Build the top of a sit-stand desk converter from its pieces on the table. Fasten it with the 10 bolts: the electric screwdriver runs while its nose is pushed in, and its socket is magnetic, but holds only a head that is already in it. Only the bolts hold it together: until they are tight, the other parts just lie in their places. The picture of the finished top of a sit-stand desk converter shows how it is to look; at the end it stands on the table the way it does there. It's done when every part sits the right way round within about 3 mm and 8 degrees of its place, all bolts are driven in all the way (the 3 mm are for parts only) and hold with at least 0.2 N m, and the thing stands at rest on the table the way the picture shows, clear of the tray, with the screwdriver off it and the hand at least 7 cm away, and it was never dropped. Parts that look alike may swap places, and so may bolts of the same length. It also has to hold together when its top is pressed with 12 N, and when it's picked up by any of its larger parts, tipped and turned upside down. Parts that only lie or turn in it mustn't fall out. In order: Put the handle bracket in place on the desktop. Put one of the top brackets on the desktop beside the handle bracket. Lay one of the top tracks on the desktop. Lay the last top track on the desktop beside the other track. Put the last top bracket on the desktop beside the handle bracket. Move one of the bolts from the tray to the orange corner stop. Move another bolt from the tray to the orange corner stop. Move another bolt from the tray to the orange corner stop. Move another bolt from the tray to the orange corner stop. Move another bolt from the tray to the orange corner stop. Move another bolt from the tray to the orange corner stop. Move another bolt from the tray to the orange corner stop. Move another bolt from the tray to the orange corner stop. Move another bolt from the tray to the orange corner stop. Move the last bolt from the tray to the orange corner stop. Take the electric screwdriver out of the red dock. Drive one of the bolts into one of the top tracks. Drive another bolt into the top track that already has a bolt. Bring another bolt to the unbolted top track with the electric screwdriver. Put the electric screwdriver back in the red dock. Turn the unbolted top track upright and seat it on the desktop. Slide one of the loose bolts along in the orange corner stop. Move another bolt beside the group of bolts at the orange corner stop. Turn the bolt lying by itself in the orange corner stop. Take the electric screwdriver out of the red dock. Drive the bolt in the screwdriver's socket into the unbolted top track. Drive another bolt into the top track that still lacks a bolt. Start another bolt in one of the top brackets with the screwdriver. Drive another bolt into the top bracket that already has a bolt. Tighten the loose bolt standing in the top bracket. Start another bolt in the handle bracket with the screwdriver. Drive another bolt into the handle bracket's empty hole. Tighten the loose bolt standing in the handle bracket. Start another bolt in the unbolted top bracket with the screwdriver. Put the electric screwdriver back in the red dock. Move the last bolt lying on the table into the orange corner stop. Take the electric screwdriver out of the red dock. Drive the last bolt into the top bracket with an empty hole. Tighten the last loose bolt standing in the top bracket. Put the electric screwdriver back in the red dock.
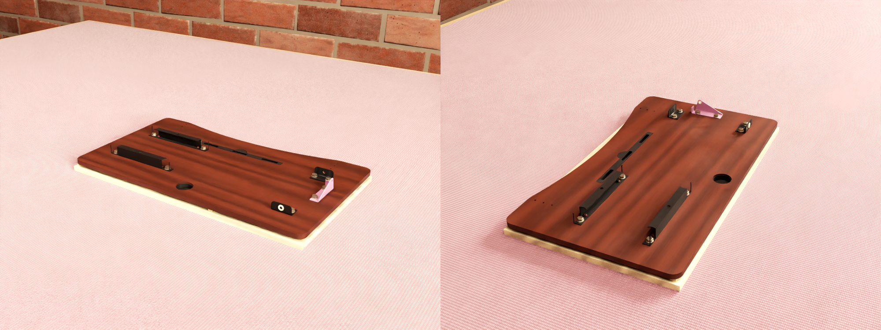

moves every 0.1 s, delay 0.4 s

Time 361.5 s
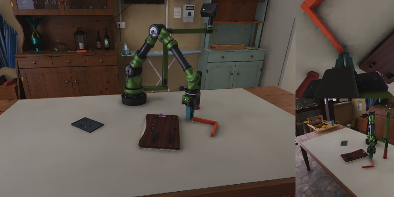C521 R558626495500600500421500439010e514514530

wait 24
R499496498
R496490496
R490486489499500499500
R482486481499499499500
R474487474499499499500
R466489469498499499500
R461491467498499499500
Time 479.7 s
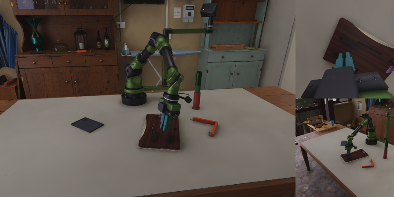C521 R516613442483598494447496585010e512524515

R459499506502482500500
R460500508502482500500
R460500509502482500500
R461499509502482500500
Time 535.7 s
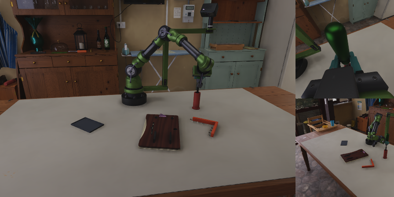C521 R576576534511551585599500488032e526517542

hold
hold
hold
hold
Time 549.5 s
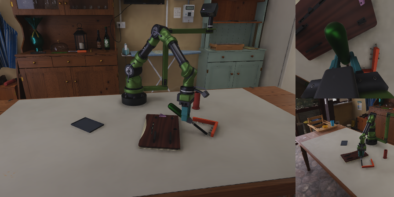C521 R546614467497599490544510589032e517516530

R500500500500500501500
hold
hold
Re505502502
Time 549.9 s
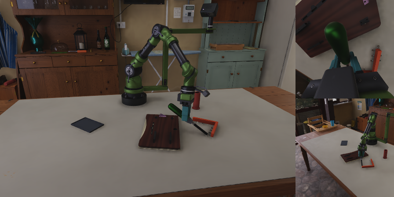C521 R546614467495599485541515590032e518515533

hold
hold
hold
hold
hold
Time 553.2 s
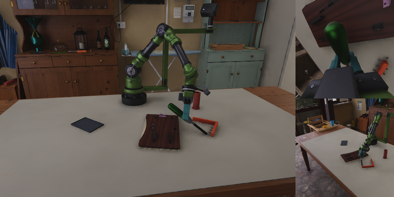C521 R546614466486589458519545587032e525515545

Re499500497
hold
hold
hold
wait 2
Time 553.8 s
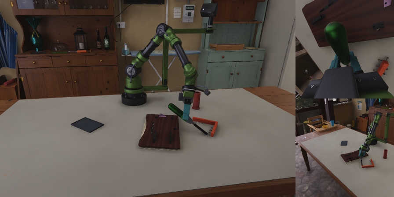C521 R546614466486589457519545587032e525515544

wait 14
R501500499
hold
R502500499
R502500499
R502500498
R502500498
R502500499
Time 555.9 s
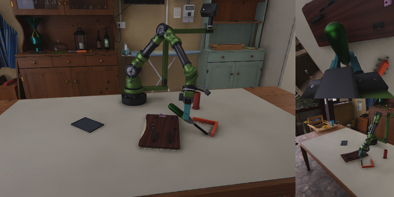C521 R546614466486589457519545587032e524515544

R502500499
R502499499
hold
R501498499
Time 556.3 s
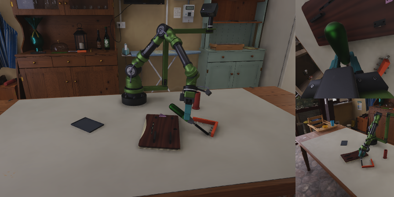C521 R547614465486589458519544588032e525516544

hold
R501498499
R502498500
hold
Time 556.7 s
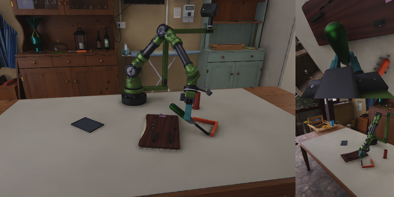C521 R548614465485589458519544588032e525516543

R501498499
R501498499499500499500
hold
R499499501
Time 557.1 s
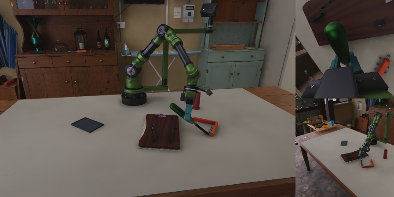C521 R548613465485589458519544588032e525516543

R497500502
R496500502
R496499502
hold
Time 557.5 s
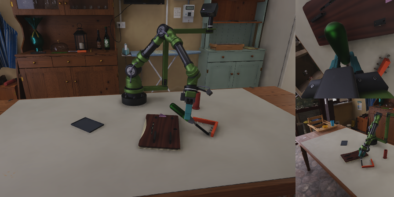C521 R548613465485589458519545588032e525516544

hold
hold
hold
hold
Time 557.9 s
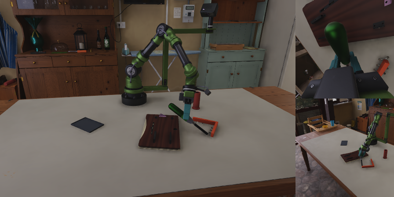C521 R546614466485589457519545587032e525515544

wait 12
R500499500502501500500
R500499501506504497500
R500500501509506495500
R500500501511507494500
R500500502513508493500
R500499502513509493500
R501499501513509493500
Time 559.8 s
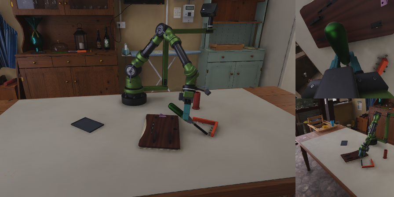C521 R546614466487592463524539589032e523515542

R501500501513508493500
R500499501513508493500
R500499502513509493500
R500499502513509493500
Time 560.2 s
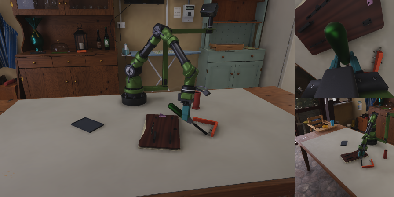C521 R546614467493598483539519590032e519515535

R501499501513508492500
R501499501512508493500
R500499501511508494500
R500499501510506495500
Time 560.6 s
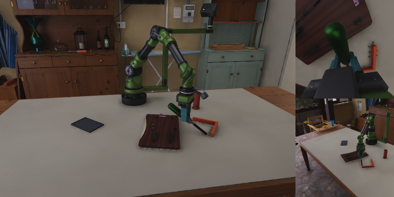C521 R546614467503600503551496586032e516517527

R501501500506504497500
R501502500502502499500
hold
hold
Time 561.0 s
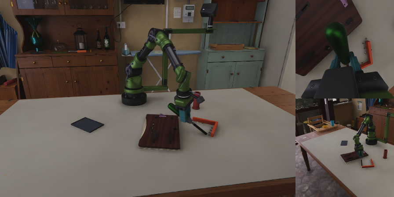C521 R546614468515597519560476576032e512520520

hold
hold
Re506503501
hold
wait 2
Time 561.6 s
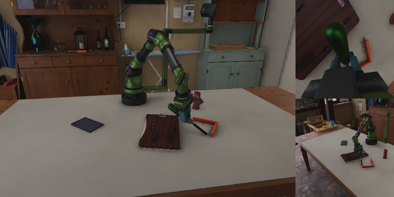C521 R547614468518596522561471574032e511521518

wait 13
R500499500499499501500
R500498500497498503500
R500498500493496505500
R500499500490495506500
R500499500490494505500
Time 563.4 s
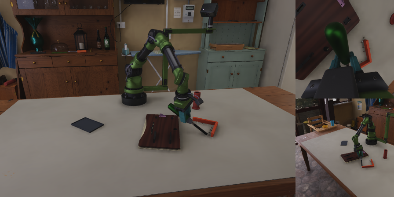C521 R547614468518596522560471574032e512521518

R500499500492495505500
R501500499495497503500
R501502499
hold
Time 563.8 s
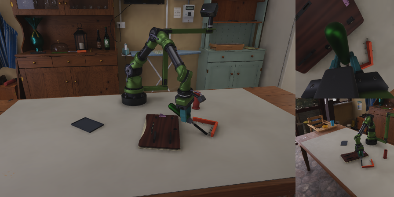C521 R547614468510599512557484581032e514519522

R500500500500500501500
hold
hold
Re505502502
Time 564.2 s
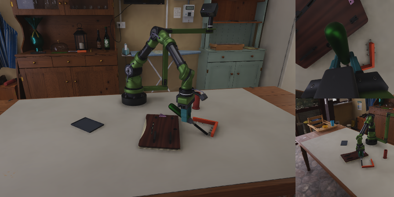C521 R547614467507600506554491584032e515518525

hold
hold
hold
hold
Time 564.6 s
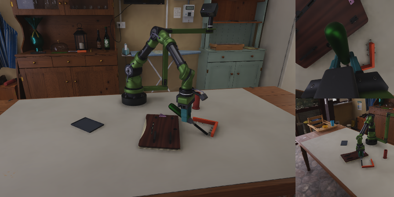C521 R547614467507600506554492584032e515518525

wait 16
R501500500
R501500499
R502500498
R502500498
R502500499
R503500499
R503499499
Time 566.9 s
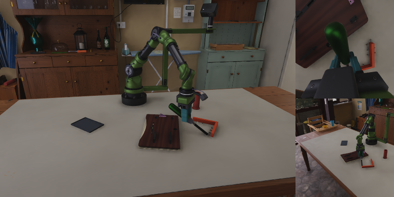C521 R547614467506600506554492584032e517518526

hold
R501498500
R501498499
hold
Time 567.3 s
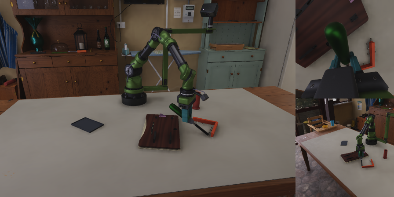C521 R548614467506600506554492584032e517519525

R501498500
hold
R501497499
hold
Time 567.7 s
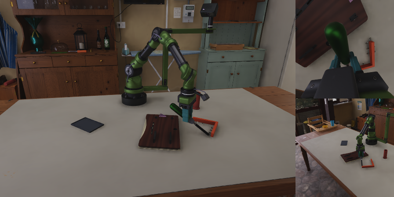C521 R548614467505600506554492584032e517519525

R501499499
R499500501
R496501502
R495500502
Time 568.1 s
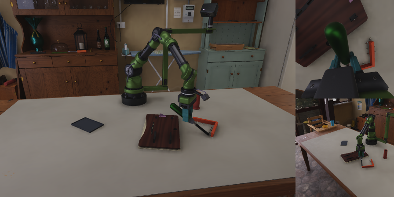C521 R549614467505600506554492584032e517519525

R496499502
R497499502
hold
R500499500
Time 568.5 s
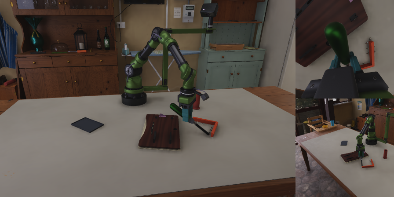C521 R548614467506600506554492584032e517519526

hold
Re504501503
hold
hold
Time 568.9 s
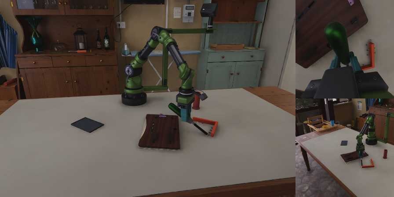C521 R547614468506600506554492584032e516518526

hold
hold
hold
hold
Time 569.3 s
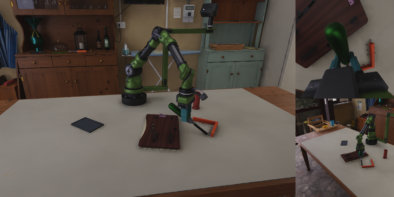C521 R547614467506600506554492584032e518519527

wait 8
R498499497501497499500
R496499493503494499500
R494499489505491498500
R494499487506489498500
R495499487505491498500
R497500491503493499500
R499501495502496499500
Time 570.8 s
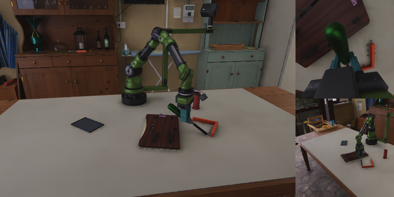C521 R546614466507599508550490586032e517519525

R501501498
R501501500
hold
hold
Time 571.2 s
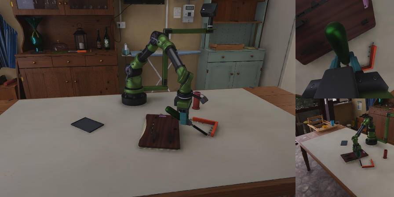C521 R544614461508598516538482591032e515524517

hold
hold
hold
hold
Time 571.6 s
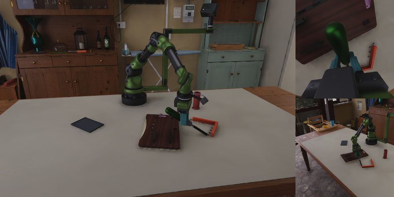C521 R544614461509598517536481591032e515525516

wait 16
R500500500499500501500
R500499500
R500498500497499502500
R499498500493497503500
R499498501490496503500
R499499501489495503500
R499499501488495504500
R500499501490495503500
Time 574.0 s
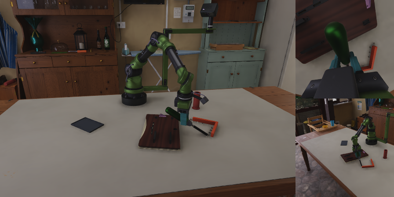C521 R544614461507599515536483592032e515524518

R500499500493496502500
R500500499496499501500
R501501500499500501500
hold
